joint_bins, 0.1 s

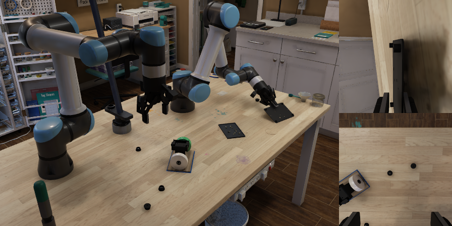R joints 7 -3 93 90 90 7, 512 -228 348, -1 0 -100, 0 -100 0, 85. L joints -73 24 139 168 33 6, 500 706 57, 82 -20 -54, -52 13 -84, 17. Camera 1244 -912 855, -62 64 -45, 72 69 -2

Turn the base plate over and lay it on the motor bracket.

128 128 128 128 128 128 254 128 127 128 127 128 128 27
